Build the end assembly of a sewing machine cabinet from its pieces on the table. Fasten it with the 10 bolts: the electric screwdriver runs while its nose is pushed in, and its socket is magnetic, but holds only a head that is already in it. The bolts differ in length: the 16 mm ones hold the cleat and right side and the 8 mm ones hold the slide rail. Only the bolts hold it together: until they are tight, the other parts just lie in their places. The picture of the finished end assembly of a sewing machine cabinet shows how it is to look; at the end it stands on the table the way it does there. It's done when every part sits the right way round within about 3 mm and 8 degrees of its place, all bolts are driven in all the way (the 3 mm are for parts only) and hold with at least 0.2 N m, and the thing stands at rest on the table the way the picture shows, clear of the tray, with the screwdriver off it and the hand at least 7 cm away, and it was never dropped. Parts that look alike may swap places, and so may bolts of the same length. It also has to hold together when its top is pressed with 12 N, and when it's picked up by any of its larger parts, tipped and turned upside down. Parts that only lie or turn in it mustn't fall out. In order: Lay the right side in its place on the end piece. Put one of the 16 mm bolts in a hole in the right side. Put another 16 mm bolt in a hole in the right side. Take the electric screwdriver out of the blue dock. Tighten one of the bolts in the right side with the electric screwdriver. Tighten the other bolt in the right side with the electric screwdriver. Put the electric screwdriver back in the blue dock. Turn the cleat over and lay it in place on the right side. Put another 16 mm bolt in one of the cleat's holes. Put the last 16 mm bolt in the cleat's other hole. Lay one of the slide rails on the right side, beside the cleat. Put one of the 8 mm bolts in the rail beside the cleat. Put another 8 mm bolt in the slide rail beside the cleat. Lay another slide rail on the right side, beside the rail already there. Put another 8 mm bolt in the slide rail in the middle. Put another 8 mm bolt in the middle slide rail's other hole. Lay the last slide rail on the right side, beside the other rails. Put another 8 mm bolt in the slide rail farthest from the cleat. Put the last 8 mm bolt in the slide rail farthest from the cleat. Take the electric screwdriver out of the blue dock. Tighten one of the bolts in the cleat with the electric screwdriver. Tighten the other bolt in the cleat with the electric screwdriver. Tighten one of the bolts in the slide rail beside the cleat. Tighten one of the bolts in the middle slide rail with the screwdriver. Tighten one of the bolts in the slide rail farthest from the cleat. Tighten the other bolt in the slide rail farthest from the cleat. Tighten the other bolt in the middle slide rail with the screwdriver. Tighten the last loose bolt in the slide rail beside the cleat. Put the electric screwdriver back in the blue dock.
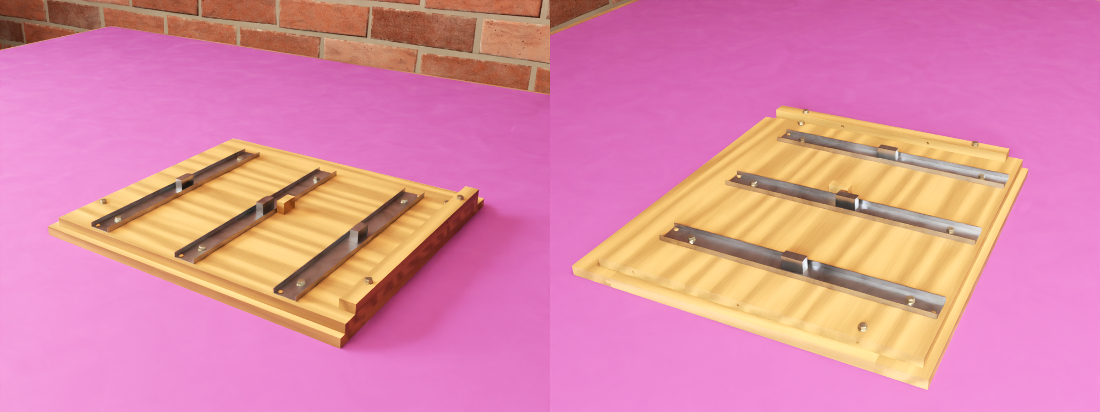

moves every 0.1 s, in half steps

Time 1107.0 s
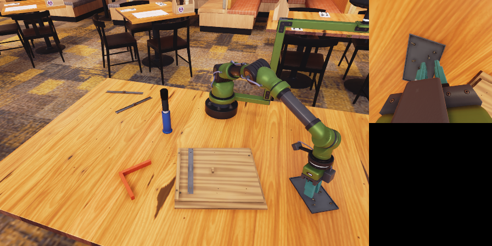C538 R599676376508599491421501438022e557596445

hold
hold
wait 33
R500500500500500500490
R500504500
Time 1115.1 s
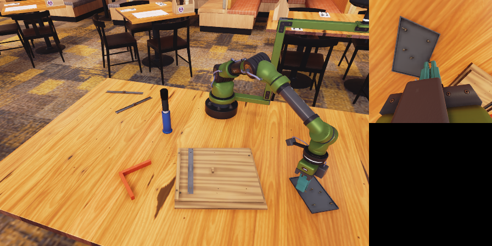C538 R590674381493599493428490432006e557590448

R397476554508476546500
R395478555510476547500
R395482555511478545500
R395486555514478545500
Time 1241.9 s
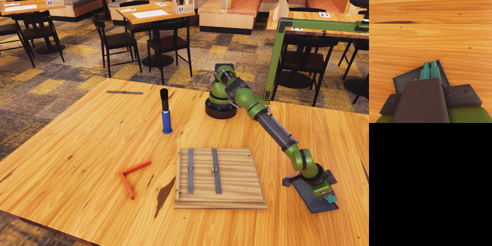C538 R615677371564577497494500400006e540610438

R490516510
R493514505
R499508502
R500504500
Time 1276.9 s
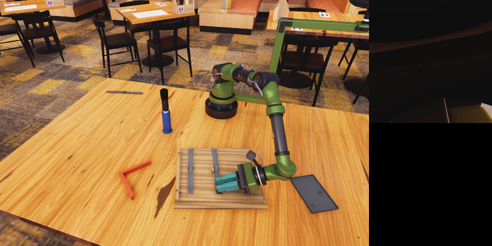C538 R520673383407537503498501400022e566606444

R480474502500500500505
R459470507500498500500
R437470510
R414474513499498502500
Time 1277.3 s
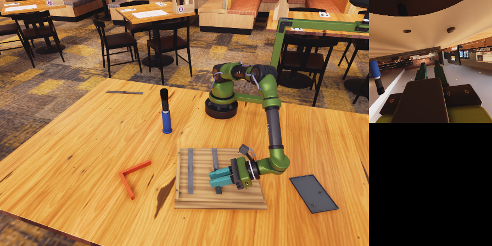C538 R512667385407537502499501400024e562599445

R399480518498496503500
R397480524498496503497
R398478529e450460511
R399476535500498500500
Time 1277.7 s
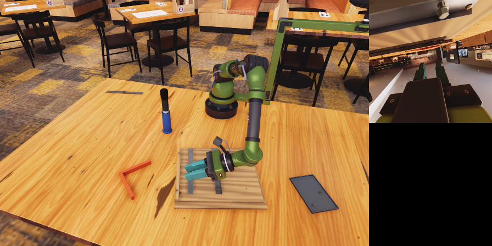C538 R490663389406535499501500400024e553591447

R403476541500496500500
R405476545500496500500
R408476548502496501500
R407474553
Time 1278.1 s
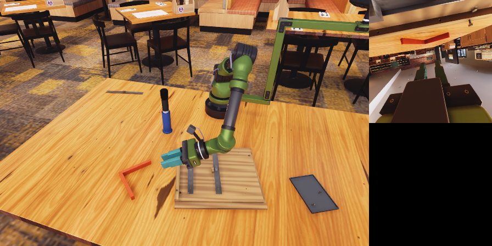C538 R469658399406535497504501400024e544582451

R410474557503498499500
R412474558502498497500
R414474561502496497500
R417474565504498498500
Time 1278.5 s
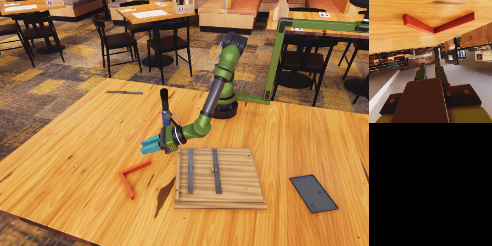C538 R451652411407536495506502400024e536575457

R419476569505498496500
R422476571503498495500
R425476575504498493500
R427476576504500493500
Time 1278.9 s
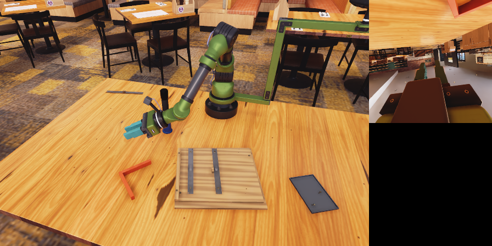C538 R434647426408540495507505400024e529569464

R429476579504500493500
R434478582505500491500
R437482586504500489500
R438488589504502489500
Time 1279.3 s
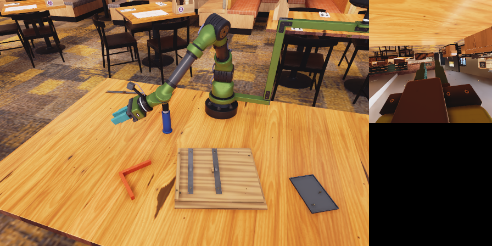C538 R419643444411546496508507401024e522564473

R440494592504502489500
R444500593504502486500
R449504597504502486500
R452510599502504485500
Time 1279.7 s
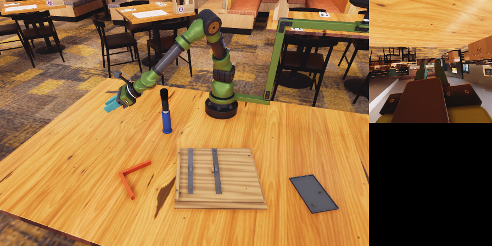C538 R407642464416554499507510401024e515563480

R457514600502504485500
R462520598503504483500
R467526598501506482500
R470534600500506484500
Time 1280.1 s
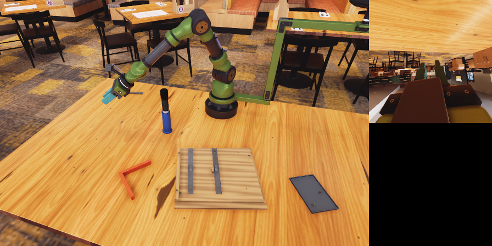C538 R399647485424564503505510401024e506564485

R473536602500506484500
R478538603498506483500
R482538600497506482500
R485538602497508482500
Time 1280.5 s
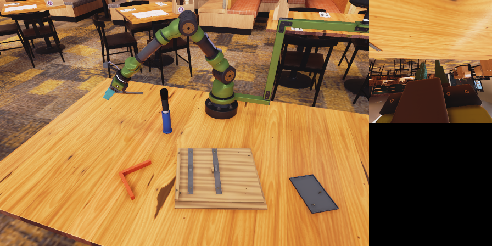C538 R394655507432574505502508400024e495567494

R488536601498508483500
R491536603497508482500
R496536604497508482500
R502536605497508482500e454540524
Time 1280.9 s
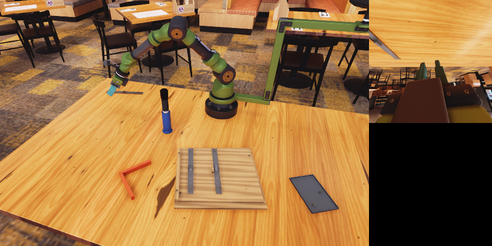C538 R392663529443582507497506400024e486574500

R509534604496508484500e455544518
R515532603493508484500e455548518
R519530599495508485500e458548522
R520526590495508488500e463548525
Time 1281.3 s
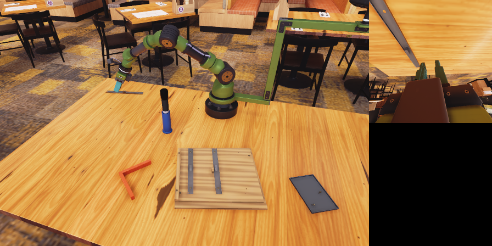C538 R395670551454589506492502400024e476584504

R516522576497506489500e470542524
R512514555498504492500e477534519
R507508532498502496500
hold
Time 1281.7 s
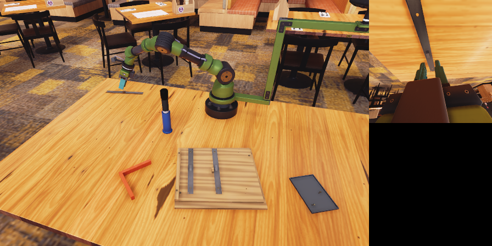C538 R398673563460591505489500401024e471591509

hold
hold
R500500500
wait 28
R500504500e495512493
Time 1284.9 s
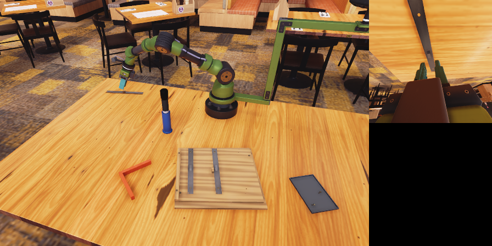C538 R398673563459591505488500401024e471591509

R499512502
R499522502e489522491
R500528500e485530489
R500526500501500498500
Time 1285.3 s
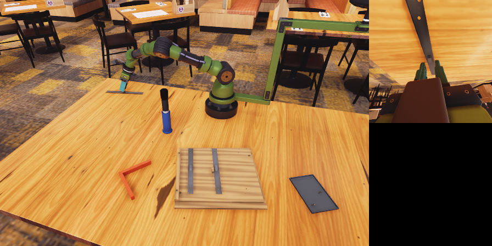C538 R398678563460591505489500401024e469595507

R500518500e491520492
R500508500
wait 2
R500500500500500500476
hold
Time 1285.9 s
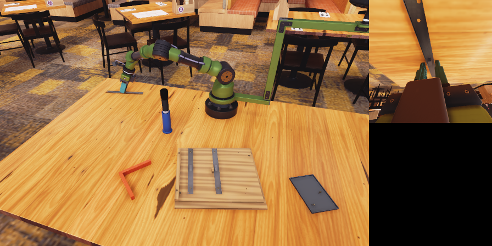C538 R398680563460592505488501401024e468598506

hold
hold
hold
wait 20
R500498500
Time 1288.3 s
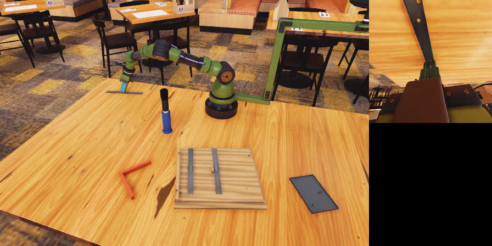C538 R398680563460592505488501401007e468598506

R500496500e499506495
R498486499
R499476495
R498466483500498500500
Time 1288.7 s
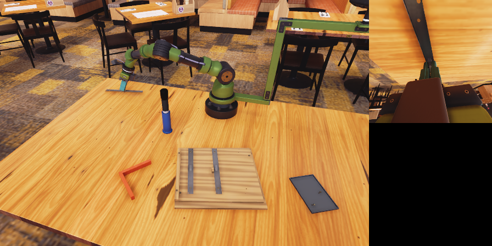C538 R397676563460592505489501401007e468597505

R498462464500494500500
R496464438500490500500
R496472415500488500500
R496476399500484500500
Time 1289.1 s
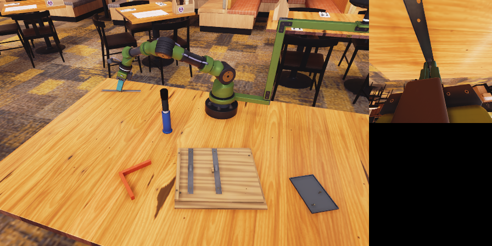C538 R397669548460591502496501400007e472592497

R502476393500482500500
R507476391498482499500
R511476393498482499500
R515476393500480500500e542478448
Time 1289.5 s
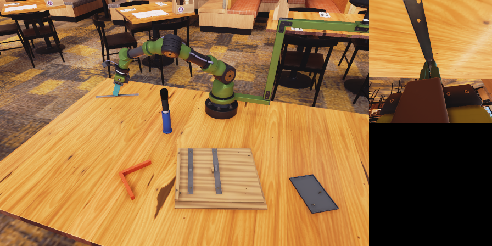C538 R398664525460591497510501400007e480586486

R522474393500478500500
R529474394500478500500
R532474396498478499500
R535472398499478497500
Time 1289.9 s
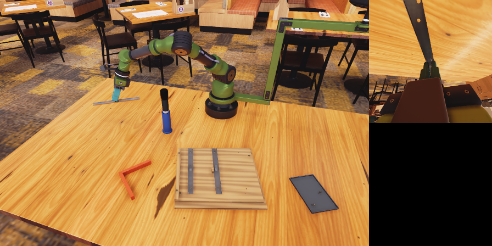C538 R404658502461591490526501403007e491580476

R537472399501478498500
R542472399500478500500
R545474401500478500500
R549474403498478499500
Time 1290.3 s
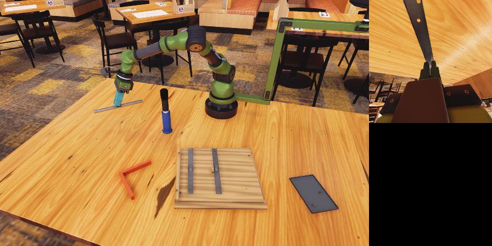C538 R414653481463592484541501409007e504575470

R552474405498476499500
R556472407500476500500e562480485
R562472409500476500500
R565472411500476500500
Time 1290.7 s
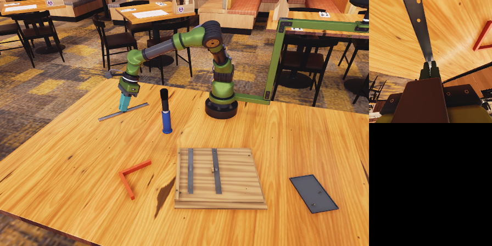C538 R426647461466591478556501417007e517570467

R568474414501476498500
R571480416499476497500
R574488420498476499500
R579496423500476500500
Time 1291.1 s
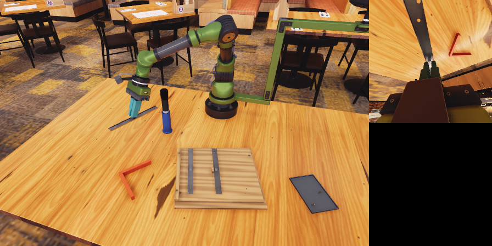C538 R441643444471591472570501429007e530566468

R582504425500476500500
R584512430500476500500
R586518434500476500500e546498504
R589524438500476500500
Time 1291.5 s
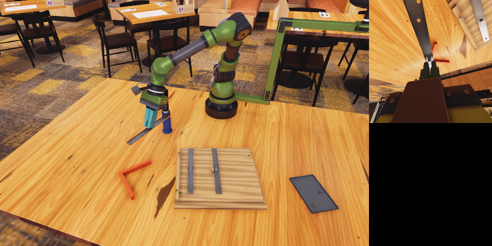C538 R460646429476592468581501442007e541565469

R591528442499476497500
R594528445499476497500
R594526448500478500500
R599528453500478500500
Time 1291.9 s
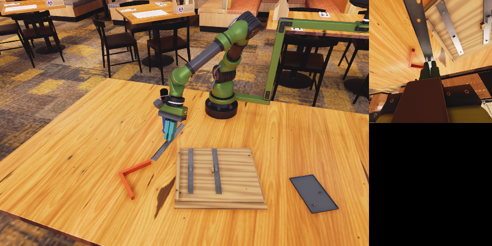C538 R480652417482592464590501457007e550564471

R598528457500478500500
R599528460500478500500
R603528462500478500500e541506510
R604526467500478500500e529500514
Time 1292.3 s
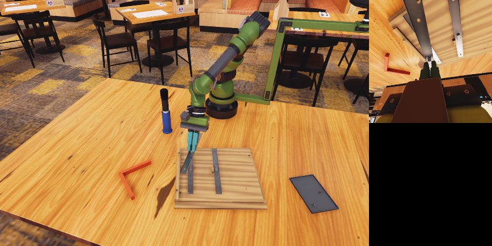C538 R501658409487592462596501472007e558565474

R605526470501480498500e508490523
R603524476499480497500e492484526
R605522482498480499500e491484525
R605522489500482500500e492486523
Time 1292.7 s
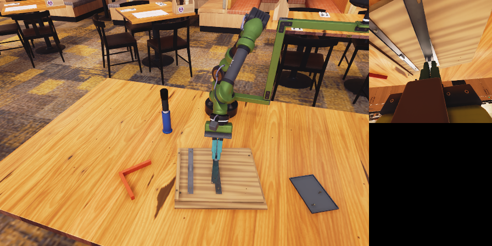C538 R524663404494592460599501486007e559562479

R607524495500484500500e496490516
R598526498500484500500e498496508
R583528499500486500500e501502498
R560530500501490498500
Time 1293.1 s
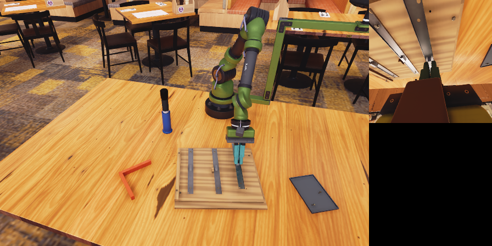C538 R543669404498592460600501497007e559561480

R535532499
R517526498
R505516499
hold
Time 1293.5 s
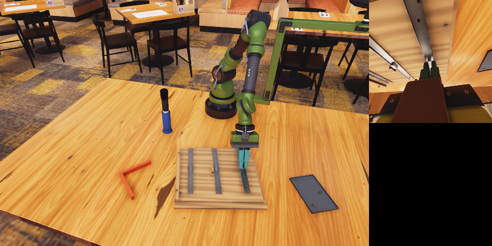C538 R546674403499592460600501498007e560563477

R500502500
hold
hold
hold
R499500502
hold
R500500500
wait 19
R500502500
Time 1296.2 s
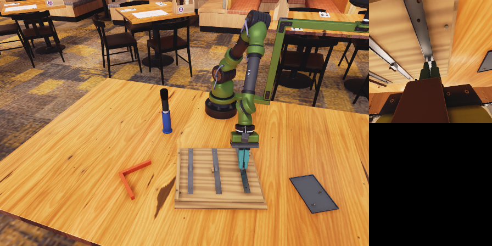C538 R546674403499592460600501498007e560563477

R500504500499500502500
R500504500
R502506501
R502506501
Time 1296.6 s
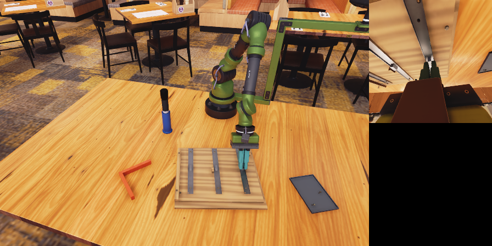C538 R547675403498592460600501498007e560563476

R500504500
hold
hold
hold
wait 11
